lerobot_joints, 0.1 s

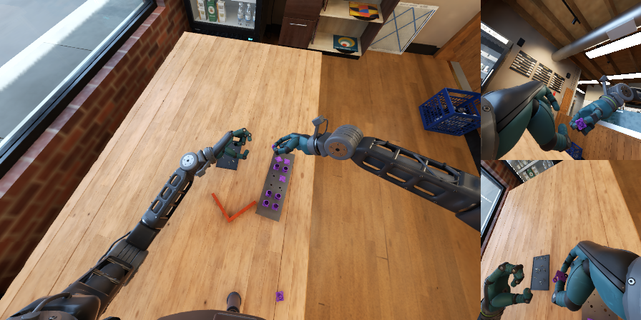R joints 87 54 -102 109 95 -37 89, 516 -74 166, -25 83 -50, 80 -11 -59, 8, tips 18 30 107, 18 63 108, 7 43 67, -10 42 60. L joints 8 19 -22 99 121 -34 -44, 517 5 171, 6 -98 -21, -76 9 -64, 17, tips 17 -24 107, 17 -69 108, 7 -44 74, -10 -40 66. Torso joints 302. Base. Head 7 65. Camera 220 7 684, 42 5 -91, 12 -99 0
{"right_j1.pos": 87.2, "right_j2.pos": 54.3, "right_j3.pos": -102.0, "right_j4.pos": 108.6, "right_j5.pos": 94.6, "right_j6.pos": -37.0, "right_j7.pos": 89.1, "right_grip.pos": 8, "right_thumb_x.pos": 17.7, "right_thumb_y.pos": 29.9, "right_thumb_z.pos": 106.5, "right_index_x.pos": 18.3, "right_index_y.pos": 62.6, "right_index_z.pos": 107.9, "right_middle_x.pos": 6.5, "right_middle_y.pos": 43.5, "right_middle_z.pos": 67.3, "right_ring_x.pos": -10.0, "right_ring_y.pos": 41.7, "right_ring_z.pos": 59.8, "left_j1.pos": 7.8, "left_j2.pos": 18.9, "left_j3.pos": -22.5, "left_j4.pos": 98.8, "left_j5.pos": 120.6, "left_j6.pos": -34.1, "left_j7.pos": -44.2, "left_grip.pos": 18, "left_thumb_x.pos": 16.7, "left_thumb_y.pos": -24.4, "left_thumb_z.pos": 106.7, "left_index_x.pos": 17.0, "left_index_y.pos": -69.4, "left_index_z.pos": 107.6, "left_middle_x.pos": 6.6, "left_middle_y.pos": -43.9, "left_middle_z.pos": 73.7, "left_ring_x.pos": -9.9, "left_ring_y.pos": -40.3, "left_ring_z.pos": 65.7, "t1.pos": 302.0, "forward.pos": 0.0, "left.pos": 0.0, "turn_left.pos": 0.0, "pan.pos": 7.0, "tilt.pos": 65.0}

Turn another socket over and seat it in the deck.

{"right_j1.pos": 91.2, "right_j2.pos": 52.8, "right_j3.pos": -104.0, "right_j4.pos": 110.5, "right_j5.pos": 86.2, "right_j6.pos": -42.5, "right_j7.pos": 93.2, "right_grip.pos": 6, "right_thumb_x.pos": 18.1, "right_thumb_y.pos": 30.3, "right_thumb_z.pos": 105.2, "right_index_x.pos": 18.9, "right_index_y.pos": 59.2, "right_index_z.pos": 106.7, "right_middle_x.pos": 6.5, "right_middle_y.pos": 43.5, "right_middle_z.pos": 67.2, "right_ring_x.pos": -10.0, "right_ring_y.pos": 41.4, "right_ring_z.pos": 60.2, "left_j1.pos": 10.0, "left_j2.pos": 24.4, "left_j3.pos": -25.6, "left_j4.pos": 101.6, "left_j5.pos": 116.2, "left_j6.pos": -31.1, "left_j7.pos": -38.2, "left_grip.pos": 17, "left_thumb_x.pos": 16.7, "left_thumb_y.pos": -24.5, "left_thumb_z.pos": 106.7, "left_index_x.pos": 17.1, "left_index_y.pos": -69.3, "left_index_z.pos": 107.6, "left_middle_x.pos": 6.6, "left_middle_y.pos": -43.9, "left_middle_z.pos": 73.8, "left_ring_x.pos": -9.8, "left_ring_y.pos": -40.3, "left_ring_z.pos": 65.8, "t1.pos": 300.1, "forward.pos": 0.0, "left.pos": 0.0, "turn_left.pos": 0.0, "pan.pos": 7.1, "tilt.pos": 65.0}
